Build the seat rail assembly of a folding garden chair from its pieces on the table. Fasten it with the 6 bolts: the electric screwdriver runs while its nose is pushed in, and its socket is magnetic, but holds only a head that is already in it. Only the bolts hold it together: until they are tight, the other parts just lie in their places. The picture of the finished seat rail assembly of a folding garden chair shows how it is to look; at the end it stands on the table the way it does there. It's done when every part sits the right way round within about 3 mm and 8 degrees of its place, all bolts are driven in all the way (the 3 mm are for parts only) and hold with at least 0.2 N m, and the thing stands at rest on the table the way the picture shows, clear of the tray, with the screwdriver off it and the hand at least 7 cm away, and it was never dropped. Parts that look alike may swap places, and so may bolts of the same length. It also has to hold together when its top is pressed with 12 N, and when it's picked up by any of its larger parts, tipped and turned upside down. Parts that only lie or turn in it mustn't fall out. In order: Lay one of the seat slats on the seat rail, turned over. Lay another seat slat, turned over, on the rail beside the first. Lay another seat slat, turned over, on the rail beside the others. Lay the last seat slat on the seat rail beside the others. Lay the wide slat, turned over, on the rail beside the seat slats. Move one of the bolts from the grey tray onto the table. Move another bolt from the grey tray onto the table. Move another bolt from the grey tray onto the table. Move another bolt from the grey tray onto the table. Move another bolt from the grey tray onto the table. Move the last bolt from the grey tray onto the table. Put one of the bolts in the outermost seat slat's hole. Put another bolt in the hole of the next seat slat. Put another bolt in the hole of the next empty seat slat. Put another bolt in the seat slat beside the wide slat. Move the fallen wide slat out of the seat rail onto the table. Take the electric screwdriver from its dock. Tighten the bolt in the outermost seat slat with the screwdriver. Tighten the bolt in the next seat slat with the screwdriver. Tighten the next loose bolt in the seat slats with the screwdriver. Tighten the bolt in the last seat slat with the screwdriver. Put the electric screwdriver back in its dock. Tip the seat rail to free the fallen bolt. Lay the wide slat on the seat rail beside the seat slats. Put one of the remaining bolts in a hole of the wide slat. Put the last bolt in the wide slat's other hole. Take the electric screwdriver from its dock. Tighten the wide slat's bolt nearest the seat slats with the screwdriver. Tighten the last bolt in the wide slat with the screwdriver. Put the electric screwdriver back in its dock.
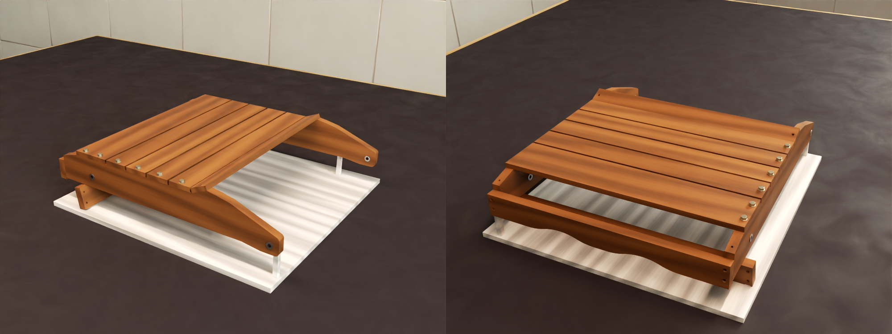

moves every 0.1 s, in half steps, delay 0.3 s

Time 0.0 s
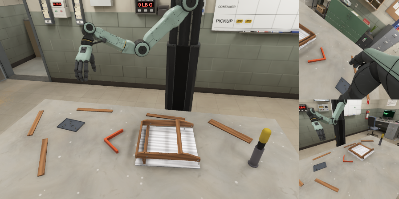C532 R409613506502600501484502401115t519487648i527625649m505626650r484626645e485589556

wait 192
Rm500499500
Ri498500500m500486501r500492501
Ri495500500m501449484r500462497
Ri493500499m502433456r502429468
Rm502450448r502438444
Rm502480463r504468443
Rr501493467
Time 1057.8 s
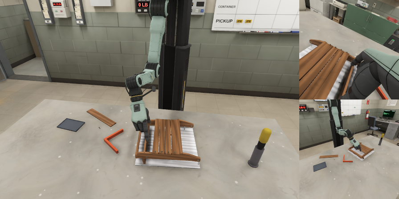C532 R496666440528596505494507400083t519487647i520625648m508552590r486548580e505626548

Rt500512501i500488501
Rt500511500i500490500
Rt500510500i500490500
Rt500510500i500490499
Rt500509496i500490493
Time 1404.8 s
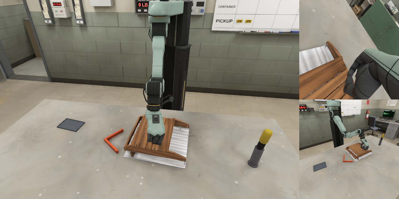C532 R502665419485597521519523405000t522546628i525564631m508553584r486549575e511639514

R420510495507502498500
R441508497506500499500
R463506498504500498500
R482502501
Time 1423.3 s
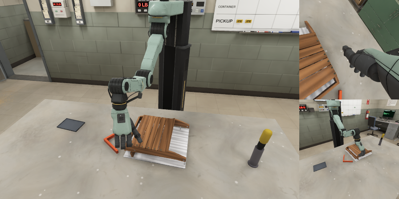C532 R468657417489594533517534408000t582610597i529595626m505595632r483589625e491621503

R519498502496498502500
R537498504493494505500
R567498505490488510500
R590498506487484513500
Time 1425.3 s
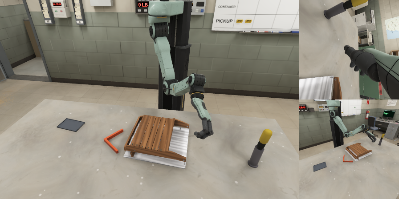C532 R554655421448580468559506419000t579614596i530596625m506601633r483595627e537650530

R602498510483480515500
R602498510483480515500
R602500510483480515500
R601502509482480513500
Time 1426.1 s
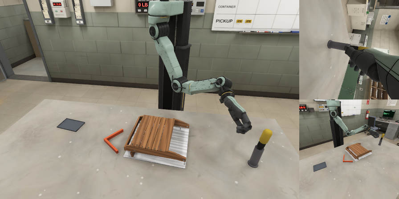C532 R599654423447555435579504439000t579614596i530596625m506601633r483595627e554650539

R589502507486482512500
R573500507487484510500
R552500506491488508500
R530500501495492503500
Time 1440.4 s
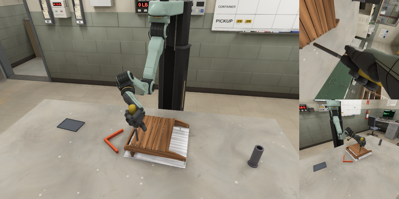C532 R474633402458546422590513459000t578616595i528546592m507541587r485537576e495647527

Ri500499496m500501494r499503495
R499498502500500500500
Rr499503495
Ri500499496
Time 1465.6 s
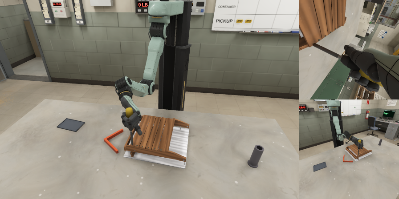C532 R469638405456538418590513458000t580615595i528541585m507539584r485535574e495651532

R502508501
hold
hold
hold
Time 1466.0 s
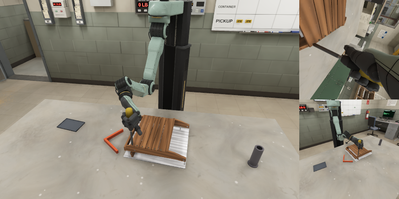C532 R468638405456538418590513458000t580615595i528541585m507539584r485535574e495651532

R500508500
hold
R502508501
hold
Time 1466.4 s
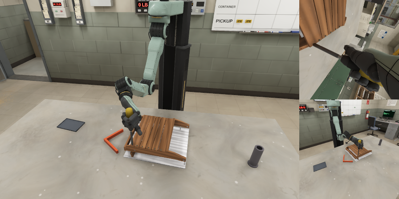C532 R469638405456538418590513458000t580615595i528541585m507539584r485535574e495651533

hold
hold
hold
R500508500
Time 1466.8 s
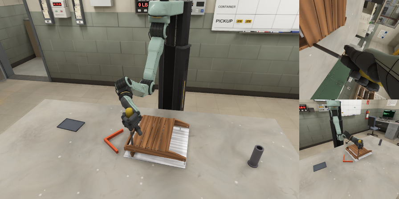C532 R468639405456538418590513458000t580615595i528541585m507539584r485535574e495651533

hold
R502508501
hold
hold
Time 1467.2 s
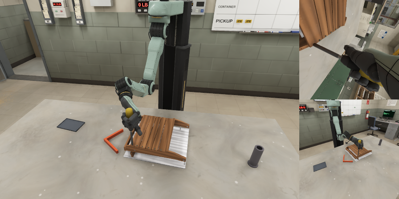C532 R468639405456538418590513458000t580615595i528541585m507539584r485535574e495651533

hold
hold
R500508500
hold
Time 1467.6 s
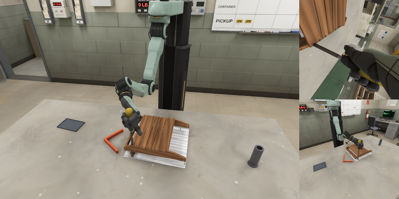C532 R469639405456538418590513458000t580615595i528541585m507539584r485535574e495651533

R502508501
hold
hold
hold
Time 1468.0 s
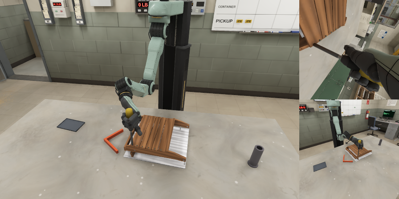C532 R468639405456538418590513458000t580615595i528541585m507539584r485535574e495651533

hold
R500508500
hold
R502508501
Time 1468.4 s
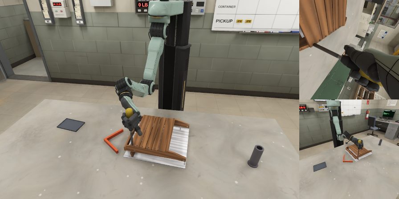C532 R469639405456538418590513458000t580615595i528541585m507539584r485535574e495651533

hold
hold
hold
R502510501
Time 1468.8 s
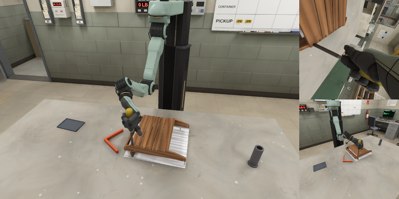C532 R469639405456538418590513458000t580615595i528541585m507539584r485535574e495651533

hold
hold
hold
hold
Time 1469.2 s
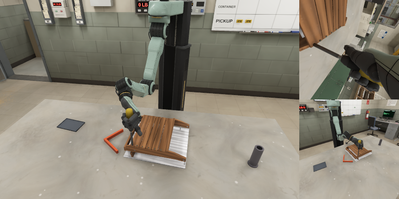C532 R469639405456538418590513458000t580615595i528541585m507539584r485535574e495652533

R500510500
hold
hold
hold
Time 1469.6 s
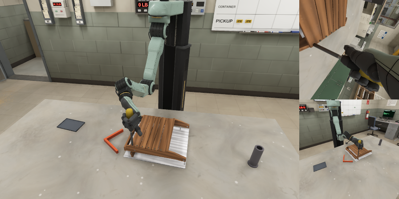C532 R469639405456537418590513458000t580615595i528541586m507539585r485536574e495652533

hold
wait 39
R507506501502500504500
R517498498503500512500
R529498495505500522500
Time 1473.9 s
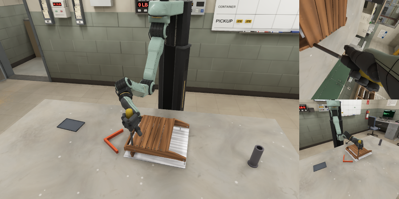C532 R468640405456538418590513458000t580615595i528541585m507539584r485535574e495651533

R538500494506500531500
R543504494505500535500
R545508495507500536500
R537508496506502531500
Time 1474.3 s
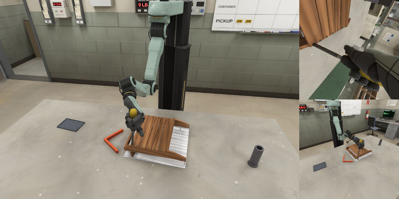C532 R473638404452534419587525458000t580615595i528541585m507539584r485535574e497651532

R524506496504502521500
R512498497503500510500
R504490501
R502482501
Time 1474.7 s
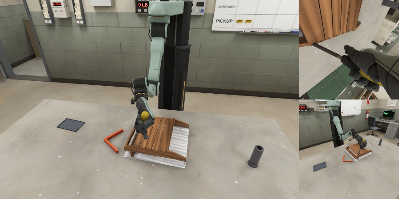C532 R481639403445525420579545460000t580615595i528541585m507539584r485535574e505652530

R500476503
R500476500
R498480499
R500486500
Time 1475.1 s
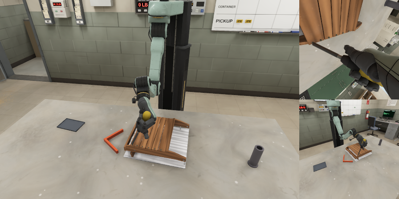C532 R482637402444523421577549460000t580615595i528541585m507539584r485535574e506652530

hold
hold
hold
hold
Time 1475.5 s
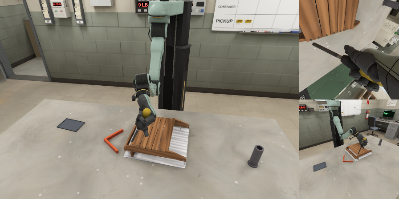C532 R482633402444523421577549460000t580615595i528541585m507539584r485535574e505650528

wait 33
R507498501
R523496500501500498500
R548494497501500496500
R575492493499500494500
R594490491499500492500
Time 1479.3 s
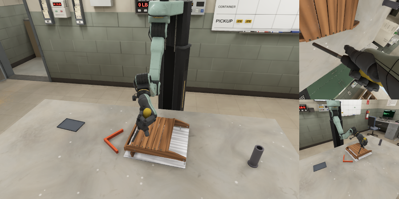C532 R483633402444524421577549460000t580615595i528541585m507539584r485535574e506650528

R602488492499500492500
R600488493499500492500
R599488495500500490500
R600488493500500490500
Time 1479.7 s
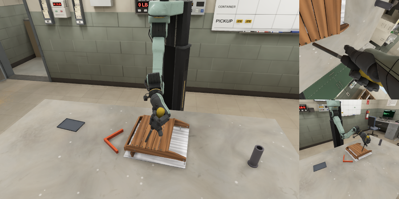C532 R501632401445525420580545460000t580615595i528541585m507539584r485535574e512650527

R602490492497500490500
R602490492497498490500m500502494
R600490493499498492500
R600488493499500492500
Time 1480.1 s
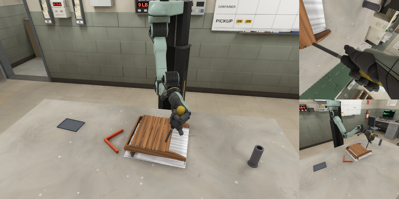C532 R523630399446528420582539459000t580615595i528541585m507539584r485535574e522649525

R602488492499500492500
R600490493500498490500
R600490493500498490500
R600488493499498492500
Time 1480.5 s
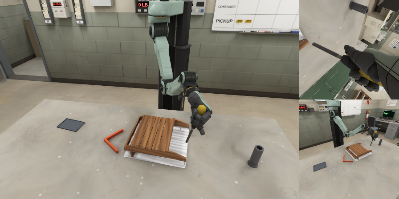C532 R546628397448530420584533458000t580615595i528541585m507539584r485535574e532646523

R599488495499498492500
R601490496499498489500
R599490495497500490500
R599490495499500492500
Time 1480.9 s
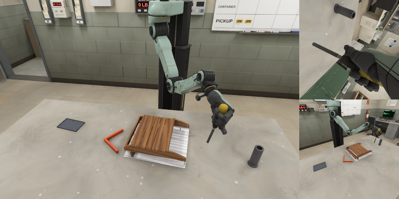C532 R566626395450532420586529458000t580615595i528541585m507539584r485535574e542641521

R600490493500498490500
R599488492500498490500
R597488493499498492500
R592490494499498492500
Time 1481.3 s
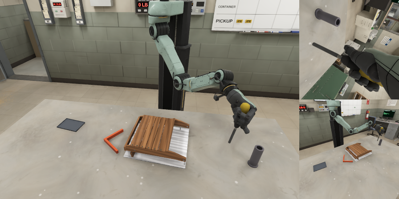C532 R588625393452534420587522457000t580615595i528541585m507539584r485535574e553635519

R582490494499498492500
R562492496499498492500
R540494498
R518496499
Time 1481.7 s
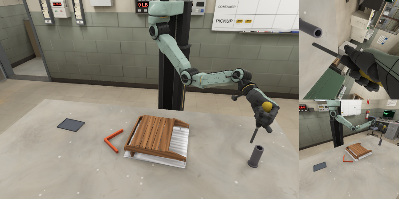C532 R612623391454536419589516457000t580615595i528541585m507539584r485535574e565625516

R506496499
hold
hold
hold
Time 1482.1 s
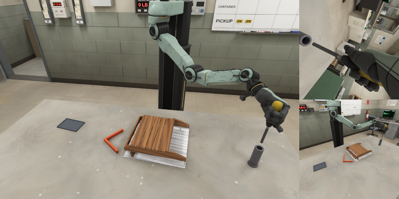C532 R620622391455537419589513457000t580615595i528541585m507539584r485535574e570619515

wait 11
R499502502
R499516502
R497532500498500499500
R497550500
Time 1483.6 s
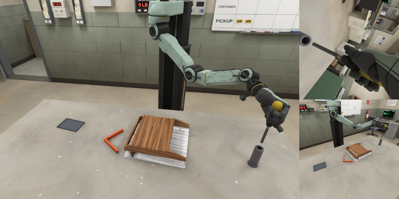C532 R620622390456537418589513457000t580615595i528541585m507539584r485535574e570619515

R499562502
R500566500
R502566501
R500562503m500502494
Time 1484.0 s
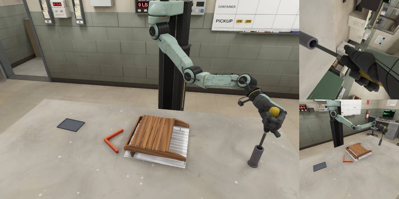C532 R620631390456536418589513457000t580615595i528541585m507539584r485535574e569621517

R500556503
R502544501
R502532501
R500524503
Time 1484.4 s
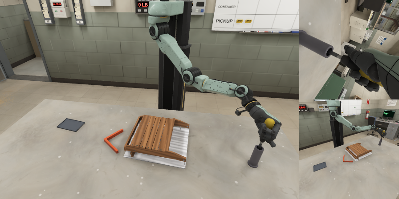C532 R620646390455536418589513457000t580615595i528541585m507539584r485535574e568624518

R500522503
R499520502
R500514500
Ri500500496
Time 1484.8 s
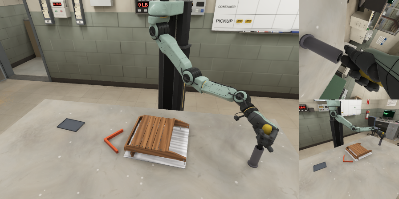C532 R620653391455536418589512457000t580615595i528541585m506539584r485535574e567625519

R500510500
hold
hold
R499510502i500500496m500501494
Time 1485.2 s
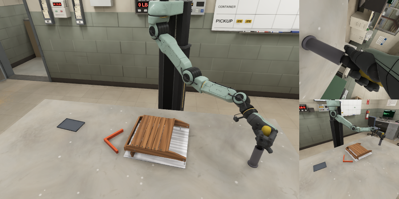C532 R620655390456537418590512457000t580615595i528541585m506539584r485535574e567624518

Ri500503504m500504503r500504505
Ri500521527m500522531r500518532
Ri501546537m500549543r499544546
Ri502552531m502556538r498554541
